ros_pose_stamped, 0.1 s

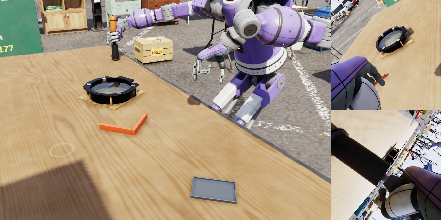R 554 -535 127, 99 9 -14, -11 98 -16, 0, tips 35 63 103, 20 36 71, 6 34 71, -9 30 67. L 498 333 176, 0 0 -100, -65 76 0, 47, tips 15 -4 123, 15 -89 124, 6 -44 74, -10 -40 66. Base. Camera 1114 1067 531, -46 -76 -45, -86 51 2
right_pose: {position: {x: 0.5537, y: -0.5350, z: 0.1274}, orientation: {x: -0.097, y: 0.749, z: -0.023, w: 0.655}}
right_gripper: {position: 0.0000}
right_thumb: {thumb_x: 0.0354, thumb_y: 0.0631, thumb_z: 0.1029}
right_index: {index_x: 0.0198, index_y: 0.0359, index_z: 0.0705}
right_middle: {middle_x: 0.0055, middle_y: 0.0337, middle_z: 0.0713}
right_ring: {ring_x: -0.0089, ring_y: 0.0297, ring_z: 0.0671}
left_pose: {position: {x: 0.4981, y: 0.3325, z: 0.1756}, orientation: {x: -0.345, y: 0.939, z: 0.000, w: 0.000}}
left_gripper: {position: 0.0475}
left_thumb: {thumb_x: 0.0153, thumb_y: -0.0039, thumb_z: 0.1233}
left_index: {index_x: 0.0147, index_y: -0.0890, index_z: 0.1243}
left_middle: {middle_x: 0.0064, middle_y: -0.0437, middle_z: 0.0745}
left_ring: {ring_x: -0.0100, ring_y: -0.0403, ring_z: 0.0662}
base: {forward: 0.0000, left: 0.0000, turn_left: 0.000}

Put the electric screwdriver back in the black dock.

right_pose: {position: {x: 0.5529, y: -0.5346, z: 0.1233}, orientation: {x: -0.097, y: 0.752, z: -0.023, w: 0.652}}
right_thumb: {thumb_x: 0.0340, thumb_y: 0.0656, thumb_z: 0.1019}
right_index: {index_x: 0.0207, index_y: 0.0430, index_z: 0.0556}
right_middle: {middle_x: 0.0058, middle_y: 0.0436, middle_z: 0.0581}
right_ring: {ring_x: -0.0096, ring_y: 0.0397, ring_z: 0.0512}
left_pose: {position: {x: 0.4980, y: 0.3329, z: 0.1758}, orientation: {x: -0.345, y: 0.939, z: 0.000, w: 0.000}}
left_gripper: {position: 0.0474}
left_thumb: {thumb_x: 0.0153, thumb_y: -0.0040, thumb_z: 0.1229}
left_middle: {middle_x: 0.0064, middle_y: -0.0437, middle_z: 0.0746}
left_ring: {ring_x: -0.0100, ring_y: -0.0403, ring_z: 0.0663}
base: {forward: 0.0001, left: 0.0002, turn_left: 0.000}
